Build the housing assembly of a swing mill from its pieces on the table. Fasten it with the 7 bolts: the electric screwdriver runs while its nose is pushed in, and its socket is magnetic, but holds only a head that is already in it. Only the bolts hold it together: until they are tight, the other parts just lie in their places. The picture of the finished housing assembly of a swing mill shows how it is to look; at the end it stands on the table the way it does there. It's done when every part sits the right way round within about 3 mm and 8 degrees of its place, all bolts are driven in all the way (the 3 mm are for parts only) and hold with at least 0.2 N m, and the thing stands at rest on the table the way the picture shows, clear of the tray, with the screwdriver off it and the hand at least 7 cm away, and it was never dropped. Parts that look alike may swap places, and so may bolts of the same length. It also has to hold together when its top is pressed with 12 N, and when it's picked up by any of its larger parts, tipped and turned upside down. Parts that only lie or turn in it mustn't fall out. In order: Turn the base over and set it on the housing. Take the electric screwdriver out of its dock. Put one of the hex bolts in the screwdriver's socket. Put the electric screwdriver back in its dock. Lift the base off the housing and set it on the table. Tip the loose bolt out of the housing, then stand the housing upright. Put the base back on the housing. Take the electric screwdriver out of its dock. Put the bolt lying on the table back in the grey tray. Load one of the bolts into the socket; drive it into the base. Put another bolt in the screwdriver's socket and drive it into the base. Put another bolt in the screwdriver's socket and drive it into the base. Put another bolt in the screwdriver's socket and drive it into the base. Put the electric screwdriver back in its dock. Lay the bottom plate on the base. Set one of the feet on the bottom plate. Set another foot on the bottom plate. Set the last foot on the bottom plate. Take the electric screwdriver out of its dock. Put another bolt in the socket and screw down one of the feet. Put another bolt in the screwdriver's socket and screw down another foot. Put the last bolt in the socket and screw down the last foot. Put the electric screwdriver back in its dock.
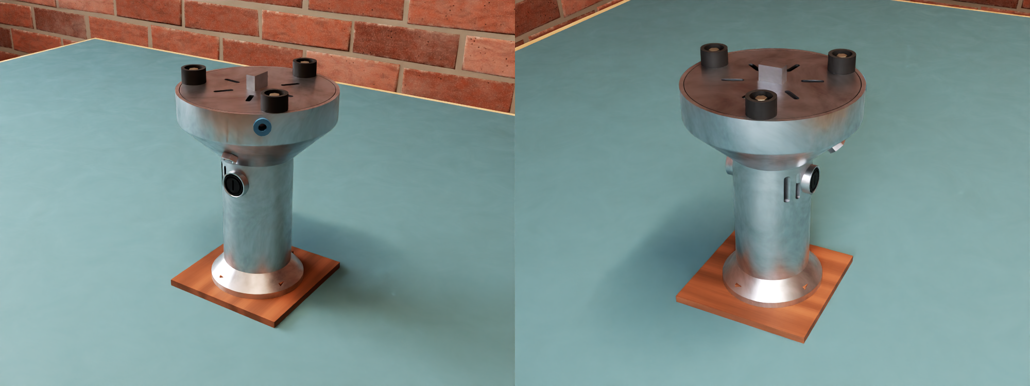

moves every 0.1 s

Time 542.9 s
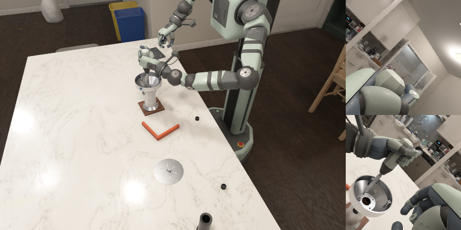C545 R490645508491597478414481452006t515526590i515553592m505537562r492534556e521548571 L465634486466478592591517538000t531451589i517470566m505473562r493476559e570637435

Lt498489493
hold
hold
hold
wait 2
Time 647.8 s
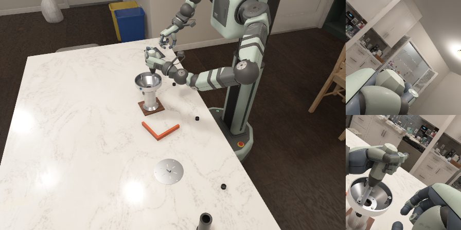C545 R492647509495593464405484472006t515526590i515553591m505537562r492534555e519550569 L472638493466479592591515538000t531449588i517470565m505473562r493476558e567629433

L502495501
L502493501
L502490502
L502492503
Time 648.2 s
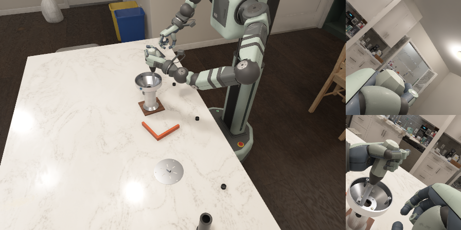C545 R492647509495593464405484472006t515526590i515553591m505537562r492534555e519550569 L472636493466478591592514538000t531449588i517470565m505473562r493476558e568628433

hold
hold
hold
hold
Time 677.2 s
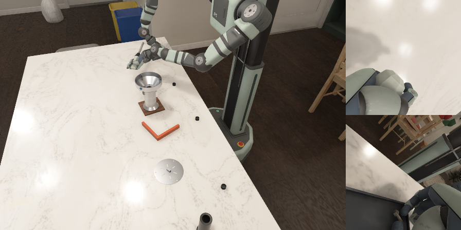C545 R479716607503600494599496484005t515527590i515552592m506537562r492534555e480607601 L431688542400494500506402482000t531448587i517470565m505473561r493476558e536658497

Rt500501500i500499500 Lm501490485
Rt500504499i501497499m500500499
Rt500506498i501494498m500500497r500500497
Rt500507497i501494497
Rm500500497 Lm500490485
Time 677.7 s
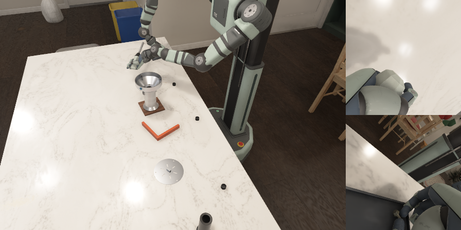C545 R479716607503600494599496484000t515530589i516549590m506537560r492534554e480608601 L431688542400494500506402482000t531448587i517470565m505473561r493476558e536658497

Rt500504499i500497499m500500497r500500498
Rt500502500r500500498
R502500499m500500497r500500498
Rt501504499i501496499r500500498
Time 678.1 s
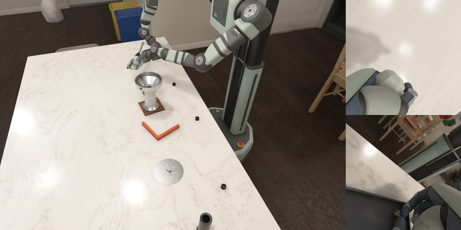C545 R479716607503600494599496484000t515533589i516546590m506537557r492534551e480608601 L431688542400494500506402482000t531448587i517470565m505473561r493476558e536658497

Rm500500497r500500498
Rr500500498
Rt500505498i500496498r500501498
R501501500m500501499
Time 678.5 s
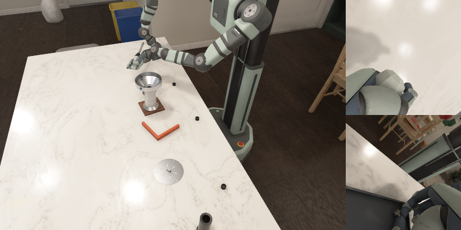C545 R479716607503600494599496484000t515534589i516546590m506537554r492534548e480608601 L431688542400494500506402482000t531448587i517470565m505473561r493476558e536658497

Rm500501499
R501500499r500501499
hold
hold
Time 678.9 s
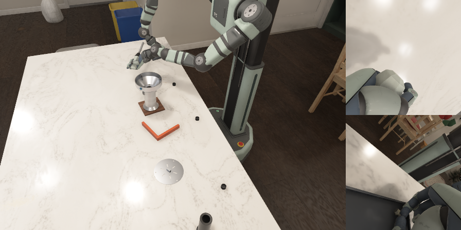C545 R479716607503600494599496484000t515534589i516546590m506538553r492536547e480608601 L431688542400494500506402482000t531448587i517470565m505473561r493476558e536658497

hold
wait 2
Re501514489
hold
R502498499t501506497i501493497 Lm500490485
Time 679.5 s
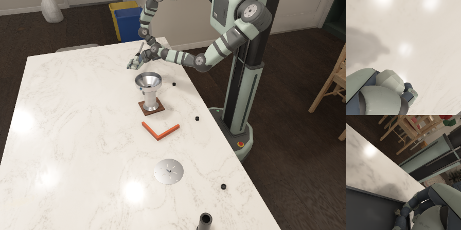C545 R478716607503600494599496484000t515534589i516546590m506538553r492536547e480611598 L431688543400494500506402482000t531448587i517470565m505473561r493476558e536658497

R502495499t502509495i502491495
R502493499
R502491500t501508496i501492496
R501492500
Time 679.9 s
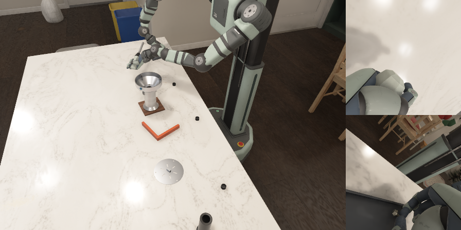C545 R479714607503600494599496484000t515534589i516545590m506538553r492536547e480608597 L431688542400494500506402482000t531448587i517470565m505473561r493476558e536658497

R501495499t501509495i502491495
Ri502491494
Rt501510494
hold
hold
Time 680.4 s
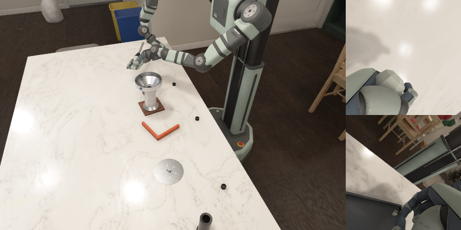C545 R478713607503600494599496484000t515534589i516545591m506538553r492536547e480608597 L431688542400494500506402482000t531448587i517470565m505473561r493476558e536658497

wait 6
R501496500
R501489499
R500483498500503500500
R499483498500512500500
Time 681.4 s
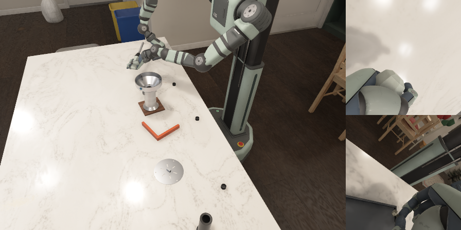C545 R478710607503600494599496484000t515534589i516545591m506538553r492536547e480604596 L431688542400494500506402482000t531448587i517470565m505473561r493476558e536658497

R497485499500521500500
R495487499500526500500
R495487499500528500500
R495487498500529500500
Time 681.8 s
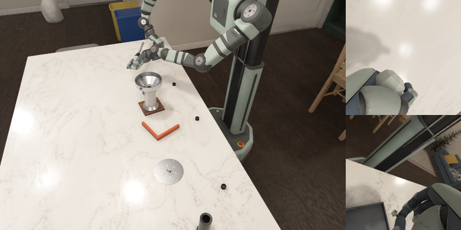C545 R476704606501600494588496453000t515534589i516545591m506538553r492536547e481597608 L431688543400494500506402482000t531448587i517470565m505473561r493476558e536658497

R495487497500529500500
R495487496500529500500
R495487496500529500500
R495487497500529501500
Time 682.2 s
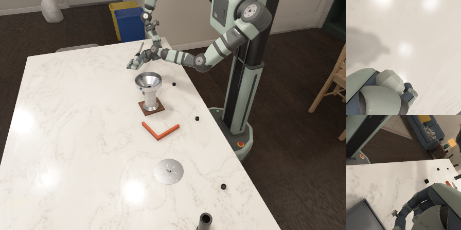C545 R473698605498600494554496416000t515534589i516545591m506538553r492536547e484590619 L431688542400494500506402482000t531448587i517470565m505473561r493476558e536658497

R495487497500528501500
R495487497500529500500
R495487498500529500500
R494487498500529500500
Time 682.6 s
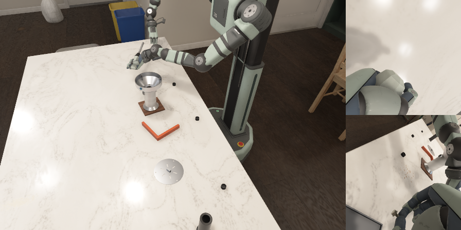C545 R470693604496600496517497402000t515534589i516545591m506538553r492536547e488583626 L431688542400494500506402482000t531448587i517470565m505473561r493476558e536658497

R495487497500528500500
R495487497500528500500 Lt498489493
R494486496500528501500t502510495
R493487497500528501500
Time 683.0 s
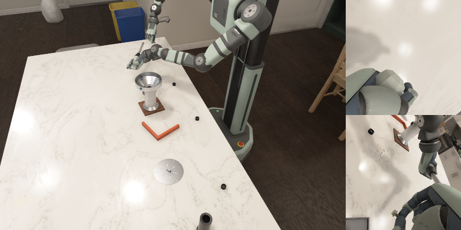C545 R466687603494600498468496405000t515534589i516545591m506538553r492536547e493576630 L431688542400494500506402482000t531448587i517470565m505473561r493476558e536658497

R494487498500529500500
R495487498500529500500
R496487497501528500500
R495487496501529500500i502490493
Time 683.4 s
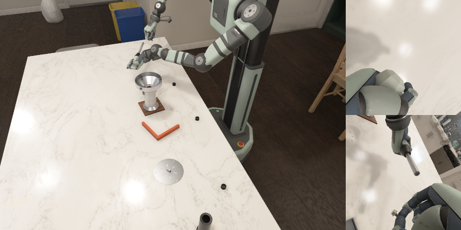C545 R464683602494600500435497424000t515535590i516545591m506538553r492536547e496569629 L431688542400494500506402482000t531448587i517470565m505473561r493476558e536658497

R494487495500529501500
R494487495500528501500e501485478
R495488497500527500500
R495488497500525500500
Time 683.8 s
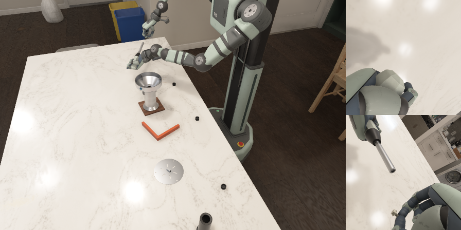C545 R460677601495600504407497464000t515535590i516545591m506538553r492536547e498562619 L431688542400494500506402482000t531448587i517470565m505473561r493476558e536658497

R496490496500522500500
R497492497500518500500
R498493498500515500500 Lt497489494
R499494499500511500500
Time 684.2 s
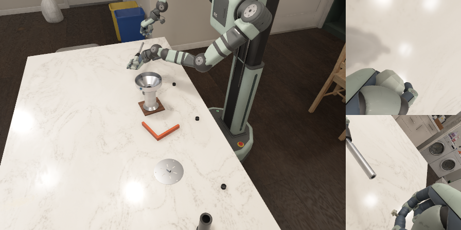C545 R458673600497600505400497492000t515535590i516545591m506538553r492536547e498557605 L431688542400494500506402482000t531448587i517470565m505473561r493476558e536658497

R500495499500507500500
hold
R502499500500501500500
hold
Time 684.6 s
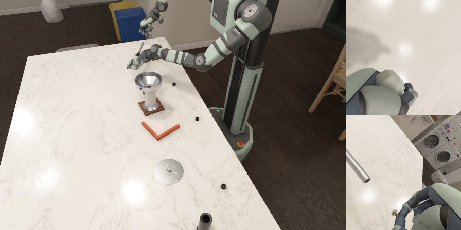C545 R458672600497600505400497498000t515535590i516545591m506538553r492536547e499556601 L431688542400494500506402482000t531448588i517470565m505473561r493476558e536658497

hold
R501499499
hold
hold
hold
Lt497488492
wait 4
Lt497489493
hold
hold
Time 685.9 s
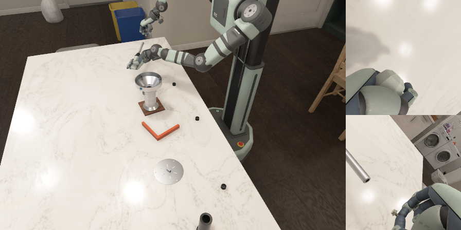C545 R458672600497600505400497498000t515535590i516545591m506538553r492536547e499556601 L431688542400494500506402482000t531448587i517470565m505473561r493476558e536658497

R501500498500501500500 L502498499501499501500
R501501494500502500500 L502497499502498504500
R500503489500503500500 L502497498503498507500
R499504484500504500500 L502496498504497510500
